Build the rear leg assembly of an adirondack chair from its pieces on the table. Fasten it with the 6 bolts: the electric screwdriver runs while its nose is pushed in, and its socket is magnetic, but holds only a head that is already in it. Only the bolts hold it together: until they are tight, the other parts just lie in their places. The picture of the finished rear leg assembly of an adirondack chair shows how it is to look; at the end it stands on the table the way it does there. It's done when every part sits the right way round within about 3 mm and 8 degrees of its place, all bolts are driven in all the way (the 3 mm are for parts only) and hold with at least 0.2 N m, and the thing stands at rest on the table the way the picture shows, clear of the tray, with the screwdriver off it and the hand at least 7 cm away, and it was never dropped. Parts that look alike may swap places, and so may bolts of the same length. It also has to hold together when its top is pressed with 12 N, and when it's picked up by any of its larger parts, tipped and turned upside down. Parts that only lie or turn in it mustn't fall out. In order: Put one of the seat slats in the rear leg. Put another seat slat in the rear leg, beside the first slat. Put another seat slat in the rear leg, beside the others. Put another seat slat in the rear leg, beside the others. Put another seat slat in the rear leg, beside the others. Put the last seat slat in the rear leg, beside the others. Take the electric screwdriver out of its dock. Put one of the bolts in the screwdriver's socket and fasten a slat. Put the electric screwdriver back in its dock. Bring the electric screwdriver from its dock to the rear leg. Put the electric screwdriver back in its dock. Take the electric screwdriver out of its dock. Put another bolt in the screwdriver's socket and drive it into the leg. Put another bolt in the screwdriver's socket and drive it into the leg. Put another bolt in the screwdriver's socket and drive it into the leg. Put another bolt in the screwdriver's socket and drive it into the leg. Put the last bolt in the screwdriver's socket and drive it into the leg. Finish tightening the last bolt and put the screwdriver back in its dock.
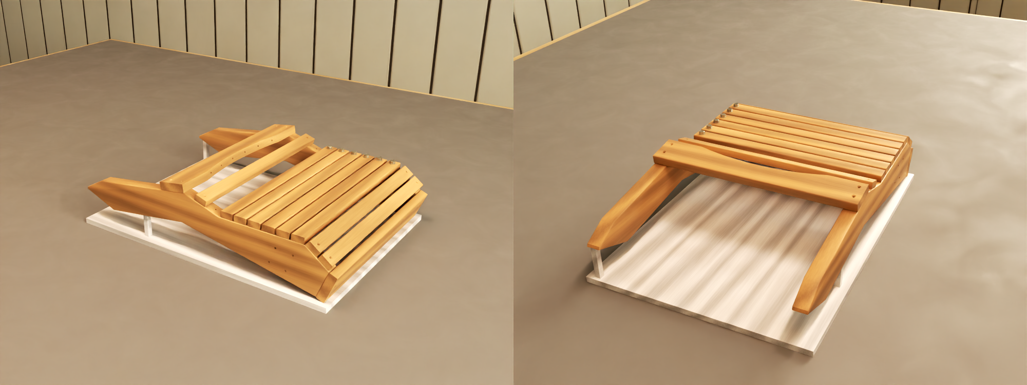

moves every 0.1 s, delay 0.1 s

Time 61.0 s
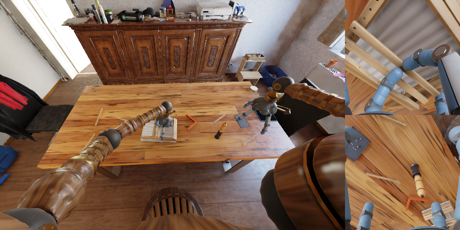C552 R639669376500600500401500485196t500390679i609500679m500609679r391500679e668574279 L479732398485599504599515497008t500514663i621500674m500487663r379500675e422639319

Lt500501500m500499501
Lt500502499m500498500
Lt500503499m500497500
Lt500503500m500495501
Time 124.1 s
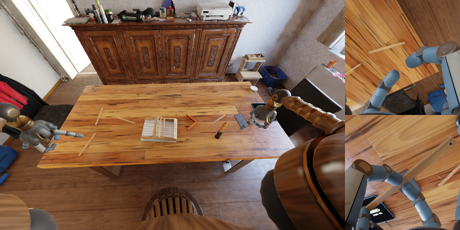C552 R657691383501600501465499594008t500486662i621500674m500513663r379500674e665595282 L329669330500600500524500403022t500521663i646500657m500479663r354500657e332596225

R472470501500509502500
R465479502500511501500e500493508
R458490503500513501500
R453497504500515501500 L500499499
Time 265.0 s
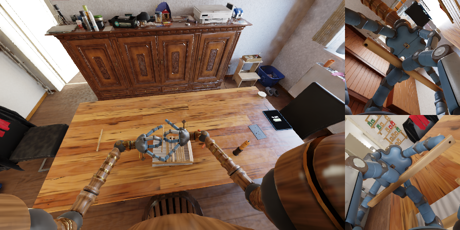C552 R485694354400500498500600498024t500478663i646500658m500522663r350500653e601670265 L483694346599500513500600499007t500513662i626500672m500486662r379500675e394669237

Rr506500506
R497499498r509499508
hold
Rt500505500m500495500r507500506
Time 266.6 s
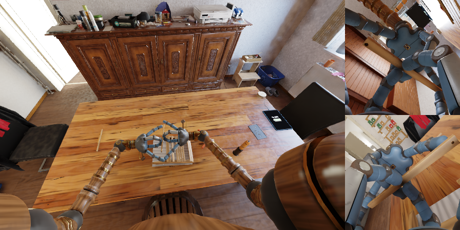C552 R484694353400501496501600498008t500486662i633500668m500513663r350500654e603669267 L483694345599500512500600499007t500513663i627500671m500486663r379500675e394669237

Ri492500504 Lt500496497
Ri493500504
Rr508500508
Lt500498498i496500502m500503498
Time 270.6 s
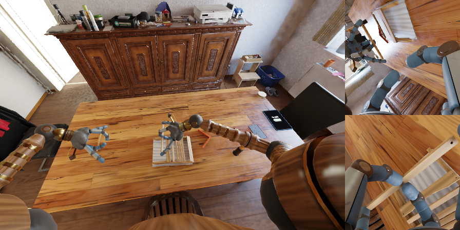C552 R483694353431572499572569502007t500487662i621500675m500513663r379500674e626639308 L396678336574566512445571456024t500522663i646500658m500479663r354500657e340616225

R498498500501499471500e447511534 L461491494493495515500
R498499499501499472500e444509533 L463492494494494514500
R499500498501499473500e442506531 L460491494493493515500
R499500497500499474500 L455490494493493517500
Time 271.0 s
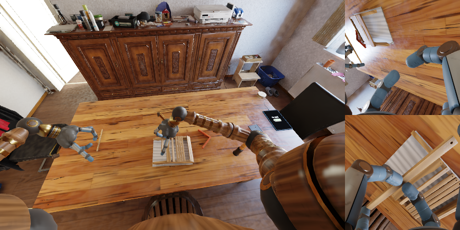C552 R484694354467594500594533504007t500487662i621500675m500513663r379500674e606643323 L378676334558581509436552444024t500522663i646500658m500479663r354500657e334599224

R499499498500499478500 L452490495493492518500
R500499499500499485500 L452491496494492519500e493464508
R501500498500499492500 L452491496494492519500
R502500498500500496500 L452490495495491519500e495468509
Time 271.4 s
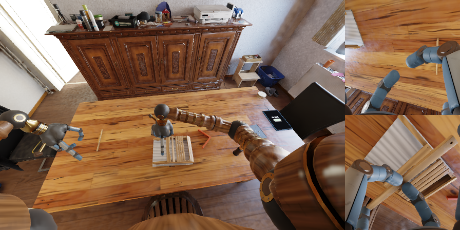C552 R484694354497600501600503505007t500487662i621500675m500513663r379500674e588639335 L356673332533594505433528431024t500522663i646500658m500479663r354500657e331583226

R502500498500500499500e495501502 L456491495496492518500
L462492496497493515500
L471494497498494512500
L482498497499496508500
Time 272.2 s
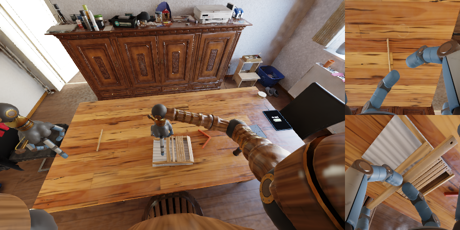C552 R484694354500600501600500506007t500487662i621500675m500513663r379500674e586639336 L328669330500600500441500419024t500522663i646500658m500479663r354500657e329568229

hold
hold
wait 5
R504501499
R508505499
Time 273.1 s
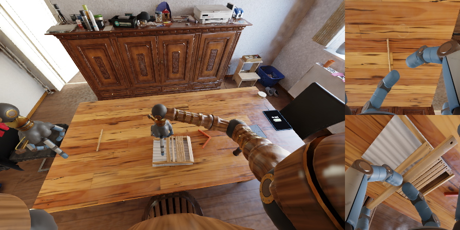C552 R484694354500600501600500506007t500487662i621500675m500513663r379500674e586639336 L329669329500600500441500419024t500522663i646500658m500479663r354500657e329568229

R515510498
R521515497501500501500
R528520497m500495496e526506483
R535525496500500502500
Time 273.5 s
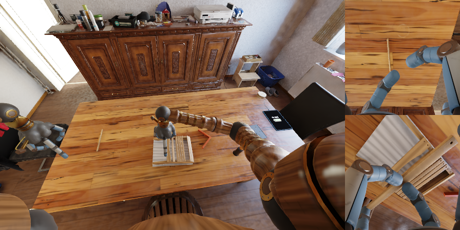C552 R490699353500600501600500506007t500487662i621500675m500513663r379500674e592641332 L329669329500600500441500419024t500522663i646500658m500479663r354500657e330568229

R538527495500500502500e535505476
R538527495501500501500
R539525496501500501500e534500477
R541523495 L500499499
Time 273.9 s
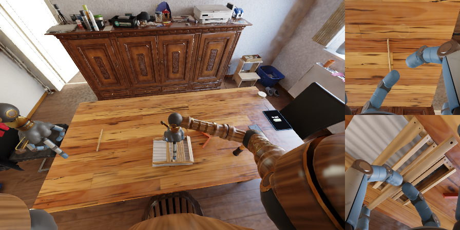C552 R505711352498600502600502506007t500486662i621500675m500512663r379500674e607643321 L328669329500600500441500419024t500522663i646500658m500479663r354500657e329568229

R539519495500500501500e529503469
R533515495501500502500e521509464
R525510496
R517506497
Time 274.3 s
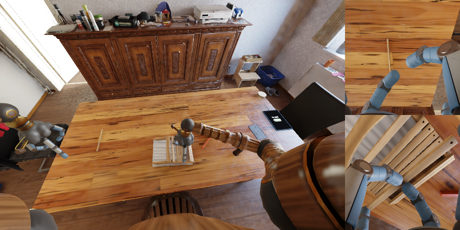C552 R521720350495600503600505506007t500486662i621500675m500512663r379500674e621645307 L328669329500600500441500419024t500522663i646500658m500479663r354500657e329568229

R511503499
hold
R502500499
hold
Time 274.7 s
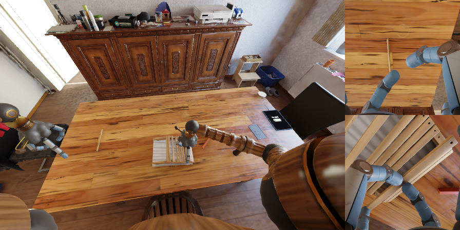C552 R526722350495600504600505506007t500486662i621500675m500512663r379500674e624644304 L328669330500600500441500419024t500522663i646500658m500479663r354500657e329568229

Rm501495497
hold
hold
hold
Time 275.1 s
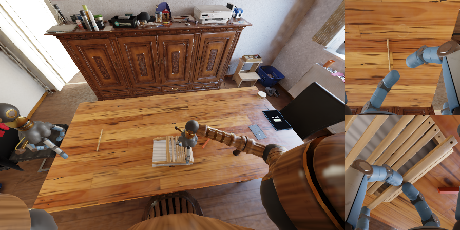C552 R526722350495600503600505506007t500487662i621500675m500512663r379500674e624644304 L328669330500600500441500419024t500522663i646500658m500479663r354500657e329568229

hold
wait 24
Rm501495496
hold
R501500500
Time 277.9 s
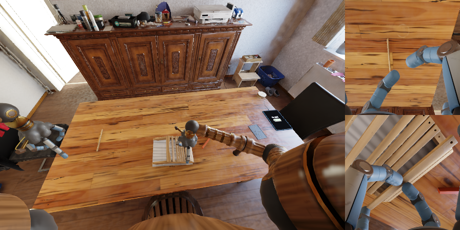C552 R526722350495600503600505506006t500486662i621500675m500512663r379500674e624644304 L328669330500600500441500419024t500522663i646500658m500479663r354500657e329568229

R500503500500500501500
R500506500
R502509499500500501500
R502510499499500502500
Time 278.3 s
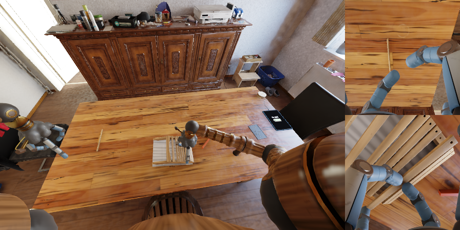C552 R526724350494600503600506506006t500486662i621500675m500512663r379500674e624645303 L328669330500600500441500419024t500522663i646500658m500479663r354500657e329568229

R502510500
R501509500
R501506499
R501503500
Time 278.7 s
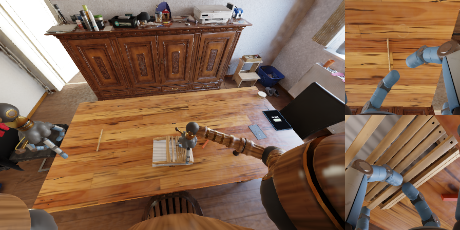C552 R526729350493600502600507506006t500486663i621500675m500512663r379500674e624646301 L328669330500600500441500419024t500522663i646500658m500479663r354500657e329568229

R501501500
hold
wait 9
R501501499
R501502499
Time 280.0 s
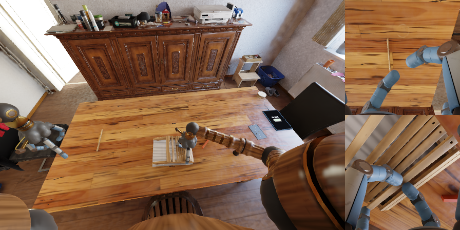C552 R526729350493600502600507506006t500486663i621500675m500512663r379500674e624646301 L328669330500600500441500419024t500522663i646500658m500479663r354500657e329568229

R501503499
R501504499
R502504499
R502503499
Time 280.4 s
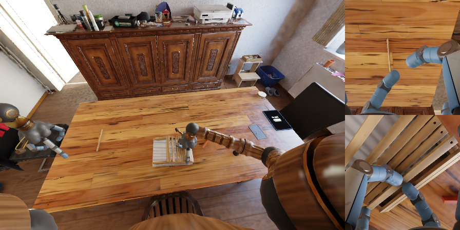C552 R526730350493600502600507506006t500486663i621500675m500512663r379500674e623647301 L328669330500600500441500419024t500522663i646500658m500479663r354500657e329568229

hold
R501501499
hold
hold
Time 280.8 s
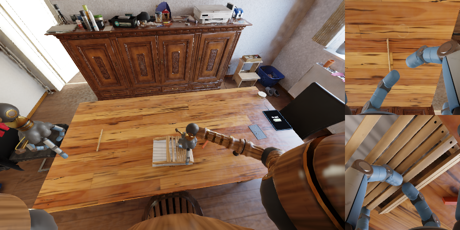C552 R526731350493600502600507506006t500486663i621500675m500512663r379500674e623647301 L328669330500600500441500419024t500522663i646500658m500479663r354500657e329568229

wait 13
Rm501495497
hold
hold
hold
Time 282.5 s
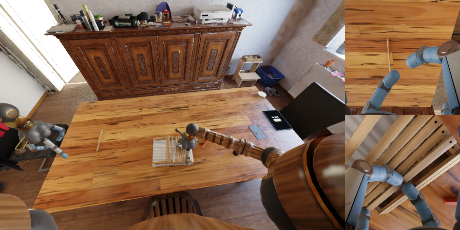C552 R526732350493600502600507506006t500486662i621500675m500512663r379500674e623647301 L328669330500600500441500419024t500522663i646500658m500479663r354500657e329568229

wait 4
Rm501495496
hold
hold
hold
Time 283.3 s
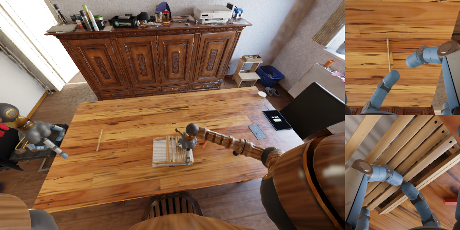C552 R526732350493600502600507506006t500486662i621500675m500512663r379500674e623647301 L328669330500600500441500419024t500522663i646500658m500479663r354500657e329568229

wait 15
R501499499
hold
hold
hold
hold
hold
hold
hold
hold
hold
hold
hold
hold
hold
R500499499
hold
hold
hold
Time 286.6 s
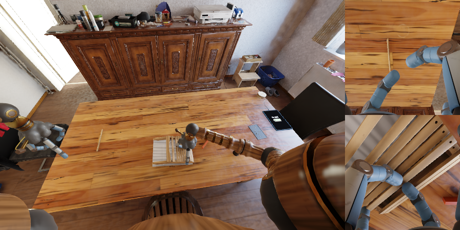C552 R526731350493600502600507506006t500486662i621500675m500512663r379500674e623647301 L328669330500600500441500419024t500522663i646500658m500479663r354500657e329568229

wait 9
R501500500
hold
R502499500
R502499500
R501499500
hold
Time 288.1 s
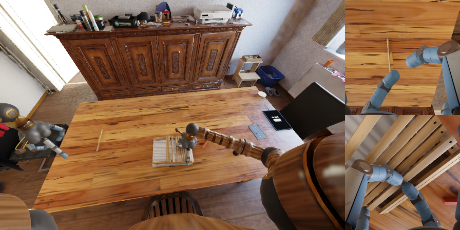C552 R526731351493600502600507506006t500486662i621500675m500512663r379500674e623647301 L328669330500600500441500419024t500522663i646500658m500479663r354500657e329568229

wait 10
R501499499t500502499m501497498
Rt500501500m500499500
Rt500499500m500501500
Rt500498500m500502500
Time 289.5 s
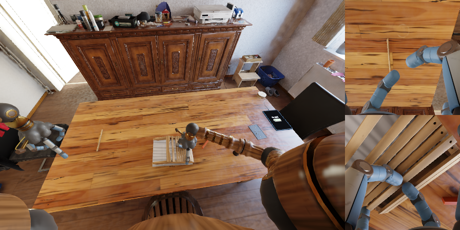C552 R526731351493600502600507506006t500486663i621500675m500512663r379500674e623647301 L328669330500600500441500419024t500522663i646500658m500479663r354500657e329568229

Rt500497500m500503500
Rt500496500i509500495m500505500r491500495
Ri516500490r483500490
Ri518500488r482500488
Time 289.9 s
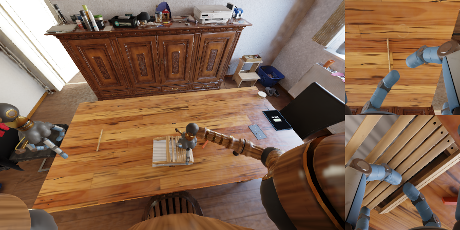C552 R526731351493600502600507506012t500483663i623500674m500515663r377500673e623647301 L328669330500600500441500419024t500522663i646500658m500479663r354500657e329568229

Ri514500490r486500490
Ri510500492r491500493
R501498499i506500495r494500496
R501496499i504500497
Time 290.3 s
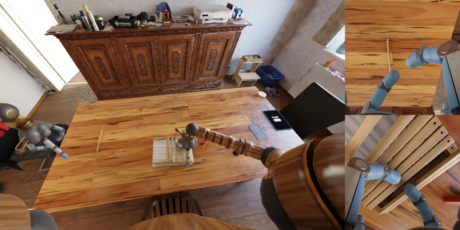C552 R526731351493600502600507506017t500482663i643500660m500518663r356500660e623647301 L328669330500600500441500419024t500522663i646500658m500479663r354500657e329568229

R501492502500500499500t500498500m500503500r499500499e499496508
R500486506500500497500
R498483509499500496500t500498500r497500497
R498485509498500495500
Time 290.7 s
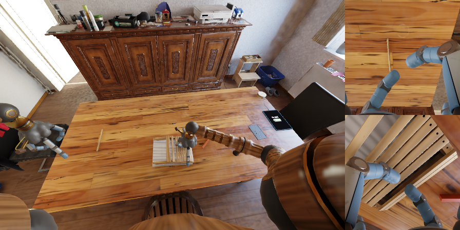C552 R526728352495600502600505506020t500480663i646500658m500520663r357500660e622646304 L328669330500600500441500419024t500522663i646500658m500479663r354500657e329568230

R498490507499500496500
R499496503500500498500
hold
R502499499
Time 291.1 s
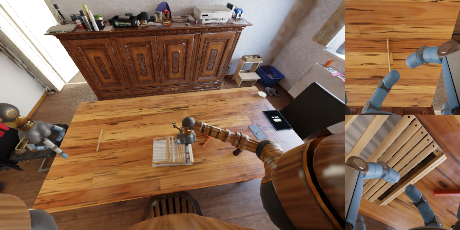C552 R525723355500600500600500506022t500479663i646500658m500521663r357500660e619645309 L328669329500600500441500419024t500522663i646500658m500479663r354500657e329568229

hold
hold
hold
hold
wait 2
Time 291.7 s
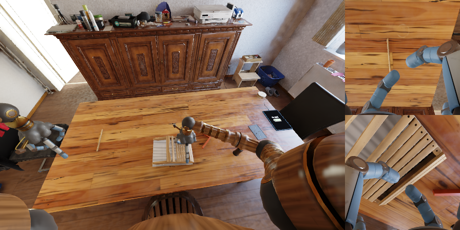C552 R525723355500600501600500506022t500479663i646500658m500521663r357500660e619645309 L328669330500600500441500419024t500522663i646500658m500479663r354500657e329568229

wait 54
R504495500500499500500 L502503501500502500500t500498499i498500501m500503499r502500502
R508489500500497500500 L503509505500504500500t500496498i493500506m500506497r507500506
R513481501500495500500e512487505 L504519510500506500500t500499500i501500499m500500501r499500500
R518474502500493500500 L505528514500509500500r498500498
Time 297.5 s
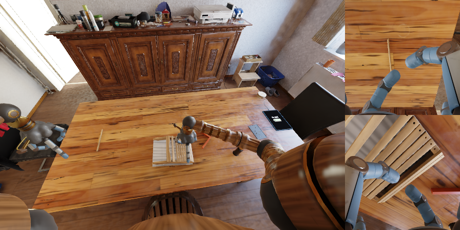C552 R527721355501600501600499508022t500479663i646500658m500521663r357500660e620644309 L328671331501600500439500421019t500520662i643500660m500481661r356500659e329570231

R525467503500491500500 L506535518501512501500m500497502
R531463503499488500500e527472503 L508540521501514501500e503525529
R535461504499487500500 L507542523500515500500
R538460506500486500500e530464500 L507543523500515501500
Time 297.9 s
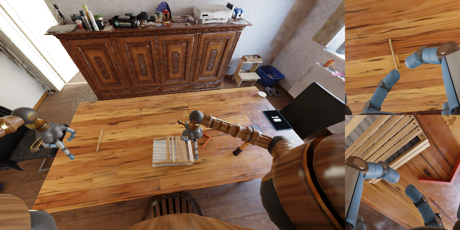C552 R537707357500600501598499522022t500479663i646500658m500521663r356500660e631634310 L330687339501600500426501433021t500520662i646500658m500480663r354500658e330580241

R540460507499485500500 L507543524501515501500
R543460508499484500500 L506543524501515501500e511527533
R544464508499483500500 L505543524501515501500
R546468508499482500500 L506542523501515501500
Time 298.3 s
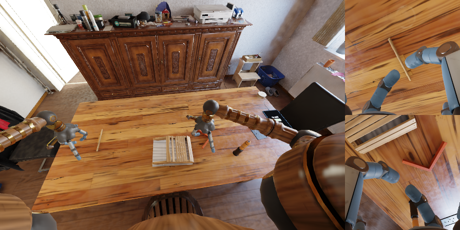C552 R554689360500600501590499544022t500479663i646500658m500521663r356500660e645618307 L332706350501600499412501452021t500520662i646500657m500479663r354500657e333592255

R549475509500481500500e526464484 L506543522501514501500e517527534
R552482509500481500500 L505543522502514501500
R554487509499480500500 L505538520502513501500
R556491509500479500500e518472477 L505532516501511501500
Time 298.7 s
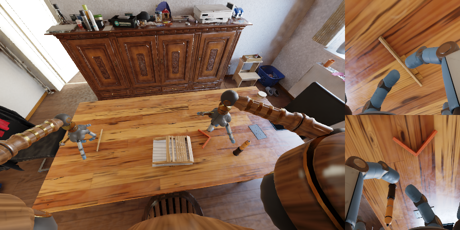C552 R575678364500600501573499568022t500479663i646500658m500521663r356500660e657602298 L334726360502600499404501473021t500520663i646500657m500479663r354500657e340604269

R557492509500478500500 L503523512501508501500
R558492509500478499500 L502514508501506501500
R557491510500478499500e510478482 L501506504
R556491510500478500500 L501501501
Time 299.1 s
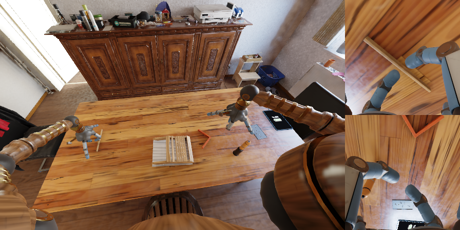C552 R599674368500600500546500589022t500479663i646500658m500521663r356500660e664591287 L335737366501600499401501487021t500520663i646500657m500479663r354500657e347612277

R556491510500478500500
R555492509500479499500e506483490
R550492508501481499500
R542493507501483500500
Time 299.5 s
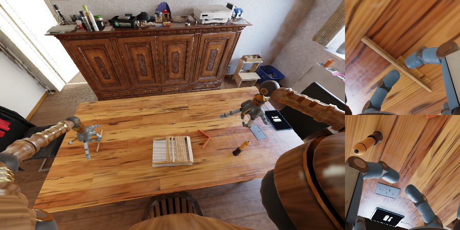C552 R624671373500600500514500599022t500479663i646500658m500521663r356500660e667583280 L335738366501600500401501487021t500520663i646500657m500479663r354500657e347613278

R531495505500488499500
R519497503500493499500e500494503
R508498501
R502498499500499499500
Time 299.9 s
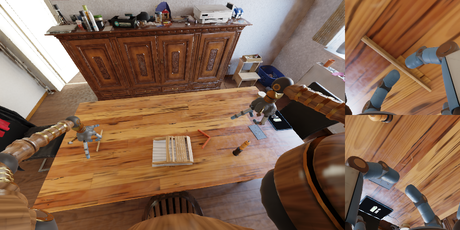C552 R639669376500600500494500600022t500479663i646500658m500521663r356500660e668580278 L335738366501600500401501487021t500520663i646500657m500479663r354500657e347613278

R500499499
hold
hold
hold
hold
